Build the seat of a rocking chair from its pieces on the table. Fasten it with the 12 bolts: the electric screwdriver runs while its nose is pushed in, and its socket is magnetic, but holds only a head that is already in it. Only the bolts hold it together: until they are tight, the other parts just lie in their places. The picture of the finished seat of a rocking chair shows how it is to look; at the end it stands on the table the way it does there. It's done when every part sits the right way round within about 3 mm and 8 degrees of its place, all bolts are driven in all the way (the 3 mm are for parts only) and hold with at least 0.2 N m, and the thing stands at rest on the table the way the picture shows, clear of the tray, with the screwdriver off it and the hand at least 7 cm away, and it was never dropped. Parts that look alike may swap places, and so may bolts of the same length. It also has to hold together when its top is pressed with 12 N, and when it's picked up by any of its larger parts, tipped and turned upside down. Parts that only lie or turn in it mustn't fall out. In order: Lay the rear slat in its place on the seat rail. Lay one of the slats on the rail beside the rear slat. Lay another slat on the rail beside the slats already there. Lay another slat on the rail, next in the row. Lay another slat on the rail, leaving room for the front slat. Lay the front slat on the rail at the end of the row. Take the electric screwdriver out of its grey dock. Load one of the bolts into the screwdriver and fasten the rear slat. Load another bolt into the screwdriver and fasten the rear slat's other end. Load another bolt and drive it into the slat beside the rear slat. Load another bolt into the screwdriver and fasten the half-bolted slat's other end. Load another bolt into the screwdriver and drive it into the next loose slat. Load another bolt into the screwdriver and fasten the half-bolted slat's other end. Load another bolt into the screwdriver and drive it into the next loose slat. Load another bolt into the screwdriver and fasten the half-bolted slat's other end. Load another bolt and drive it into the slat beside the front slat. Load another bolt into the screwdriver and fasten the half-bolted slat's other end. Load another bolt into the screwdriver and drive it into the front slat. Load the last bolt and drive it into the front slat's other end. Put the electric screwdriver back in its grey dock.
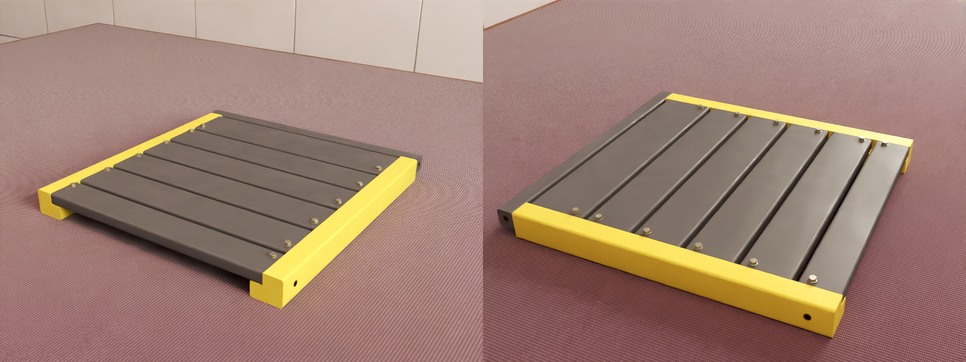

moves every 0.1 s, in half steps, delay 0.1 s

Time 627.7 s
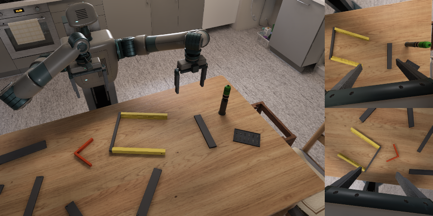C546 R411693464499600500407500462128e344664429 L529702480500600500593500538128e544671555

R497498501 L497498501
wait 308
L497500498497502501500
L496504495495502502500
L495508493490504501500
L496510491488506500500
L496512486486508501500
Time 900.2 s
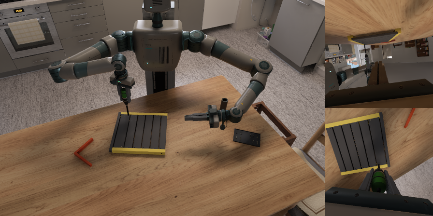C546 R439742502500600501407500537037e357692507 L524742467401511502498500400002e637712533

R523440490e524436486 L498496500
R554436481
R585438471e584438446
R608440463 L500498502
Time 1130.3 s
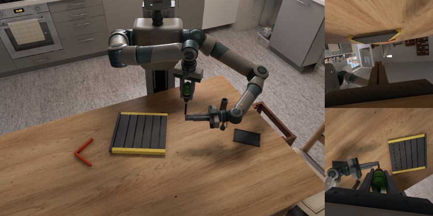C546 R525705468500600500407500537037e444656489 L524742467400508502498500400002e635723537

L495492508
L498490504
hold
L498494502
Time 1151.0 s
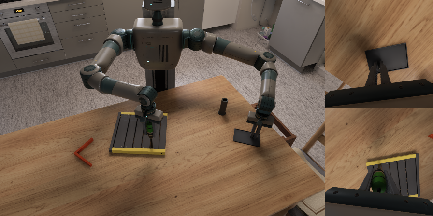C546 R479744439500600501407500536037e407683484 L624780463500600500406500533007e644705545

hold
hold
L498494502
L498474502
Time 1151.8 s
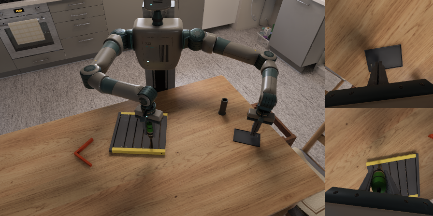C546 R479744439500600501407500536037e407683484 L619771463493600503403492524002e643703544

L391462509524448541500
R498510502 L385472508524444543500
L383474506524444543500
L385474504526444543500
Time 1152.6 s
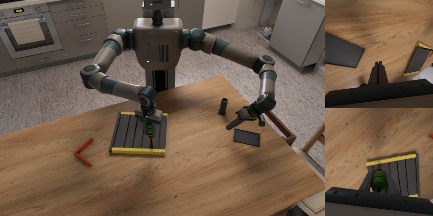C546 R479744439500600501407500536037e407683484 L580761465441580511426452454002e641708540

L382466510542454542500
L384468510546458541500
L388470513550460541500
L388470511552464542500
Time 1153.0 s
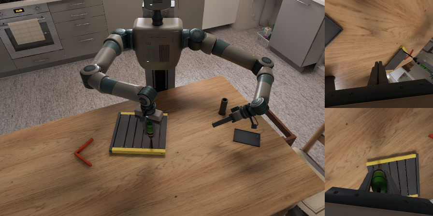C546 R479744439500600501407500536037e407683484 L559755466421560511454454424002e640711539

L390470511554468542500
L393470509554470542500
L395470507554470542500
L395468503554472542500
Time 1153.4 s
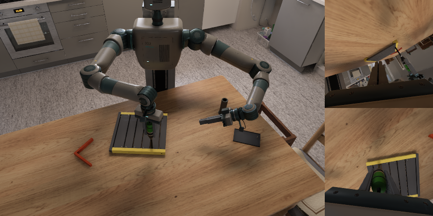C546 R479744439500600501407500536037e407683484 L541750468407535510479473406002e637718538

L401466500552474540500
L420466500541478532500
L444470500530484523500
L470478501
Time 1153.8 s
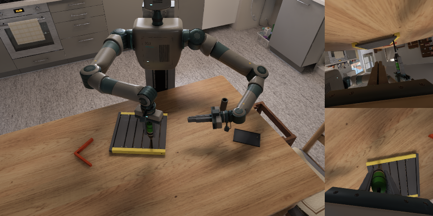C546 R479744439500600501407500536037e407683484 L526745467401514504496497400002e635724538

hold
hold
hold
L498498502500500500500
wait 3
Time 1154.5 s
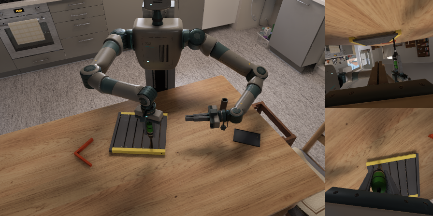C546 R479744439500600501407500536037e407683484 L525744467401511503497500400002e635725538

R498502502
R498490502 L498498500
R498472502 L498496502
R498454504 L496494502
R514430518
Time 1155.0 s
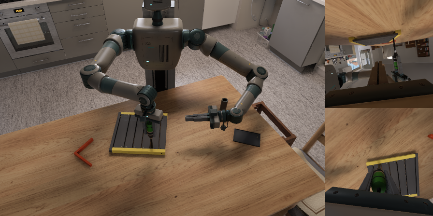C546 R479741439500600501407500537037e407681484 L525744467401511503497500400002e635725538

R541414536 L498492504
R571414550
R589420555
R597426558 L500496502
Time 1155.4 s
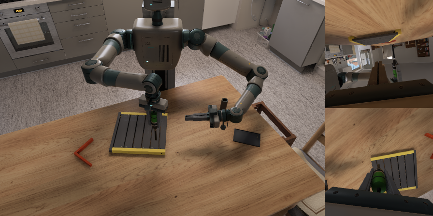C546 R489727446500600500407500536037e414673484 L525743467401511503497500400002e635724538

R596428562 L498496504
R592428564e579448510
R586428563e575432518 L498496504
R586426561
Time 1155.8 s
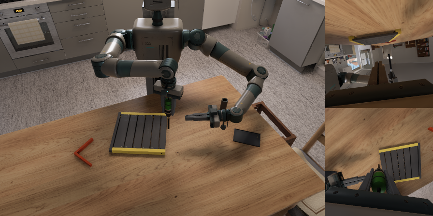C546 R506715456500600501407500536037e427664486 L525743467401511503497500400002e635724538

R588426559
R587438557
R577452548
R555476536
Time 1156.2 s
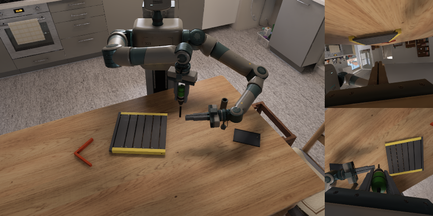C546 R521704465500600501407499536037e441655489 L525742467401511503497500400002e635724538

R530496519
R509510509
R500512504
hold
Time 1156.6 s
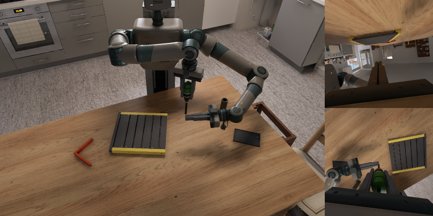C546 R525705468500600501407500536037e444655490 L525742467401511503497500400002e635724538

L498496504
hold
hold
hold
hold
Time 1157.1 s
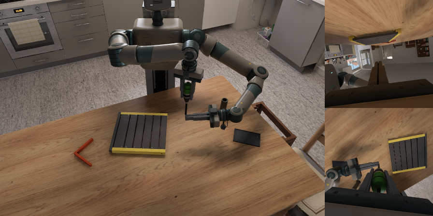C546 R525705468500600501407500536037e444655490 L524742468401511503497500400002e635724538

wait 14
L500498504
L499496506
L497494506
L498492504
L498490502
L500488502
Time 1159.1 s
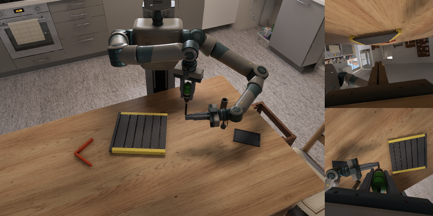C546 R525705468500600501407500536037e444655490 L524742468401511503497500400002e636724538

L498486502
L498486502
L498484502
L498484502
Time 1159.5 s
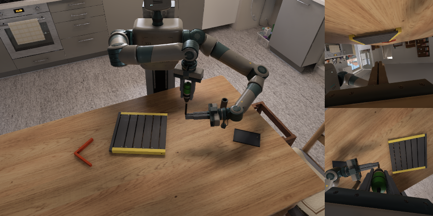C546 R525705468500600501407500536037e444655490 L525740468401512503497500400002e636723538

L498484502
L498486502
R498504502 L498486502
hold
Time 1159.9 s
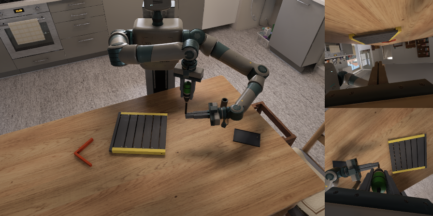C546 R525704468500600501407500536037e444655490 L525739468401512503497500400001e636722538

hold
L498496502
L498502502
L498506502
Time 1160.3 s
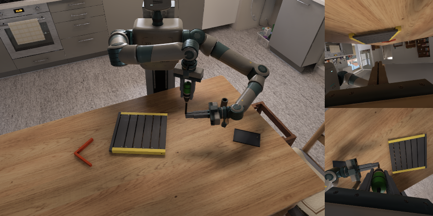C546 R525705467500600501407500536037e444655490 L525738468401512503497500400001e636722538

hold
L498502502
L498500502
hold
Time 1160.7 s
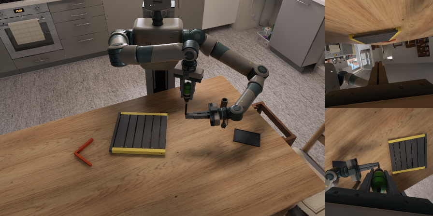C546 R525705467500600501407500536037e444655490 L525740468401511503497500400002e636723538

hold
hold
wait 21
L498498502500500500514
L498498502500500500508
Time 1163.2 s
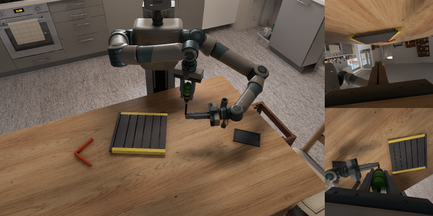C546 R525706467500600501407500536037e444655490 L525740468401511503497500400007e636723538

hold
hold
L504500502
L526502503497500494500
R493498505 L552506501491502485500
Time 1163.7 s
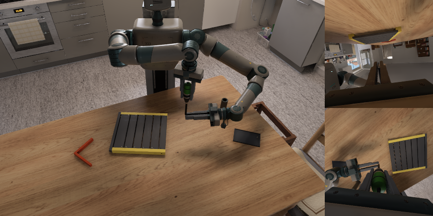C546 R525706467500600501407500536037e444656490 L525740468401511503497500400009e636723539

R484506518 L572516499479506468500
R468516533 L581526498469512451500
R447530551 L581530496462514438500
R431542565e421516486 L581532496461516432500
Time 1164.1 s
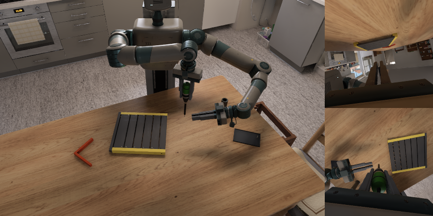C546 R522708471500600500407500537037e438657488 L537743467405531504492488401009e640714541

R422552574 L583534496461516430500
R422554578 L585534497461520430500
R424552579 L591530499463524432500
R425550581 L593526499465528432500
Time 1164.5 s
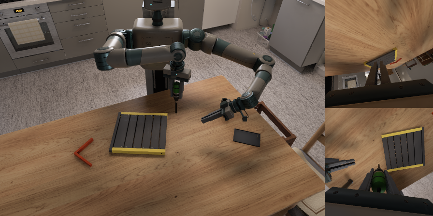C546 R509717483501600500407501536037e423660487 L552750467426567501473472408009e642705541

R423554581 L597524500467532432500
R426558579 L599522498471536435500
R442560560 L603520496474540435500e495474485
R462558538 L607518495478544435500
